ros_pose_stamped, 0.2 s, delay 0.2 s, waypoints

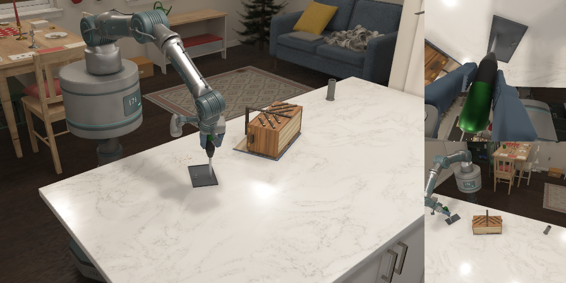R 597 -245 915, -27 47 -84, -87 -50 0, 36. Base. Camera 1124 -1556 1674, -31 83 -47, 94 35 -1
pose: {position: {x: 0.5971, y: -0.2449, z: 0.9149}, orientation: {x: -0.830, y: 0.481, z: 0.244, w: 0.139}}
gripper: {position: 0.0356}
base: {forward: 0.0000, left: 0.0000, turn_left: 0.000}

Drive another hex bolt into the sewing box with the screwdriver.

pose: {position: {x: 0.5954, y: -0.2411, z: 0.9282}, orientation: {x: -0.798, y: 0.532, z: 0.233, w: 0.158}}
gripper: {position: 0.0000}
base: {forward: -0.0003, left: -0.0005, turn_left: 0.000}
